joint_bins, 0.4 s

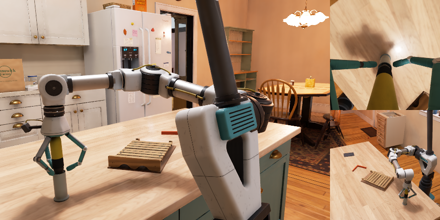R joints 120 -6 -96 69 -74 87 -48, 541 227 74, -1 3 -100, 52 -86 -3, 47, tips 0 -30 168, 26 15 168, -26 15 168. Torso joints 155. Base. Camera -235 536 446, 68 -70 -20, -72 -69 -1

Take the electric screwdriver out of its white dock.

126 128 127 128 127 126 128 68 128 128 128 128 128 128 128 128 128 128 128 128 128
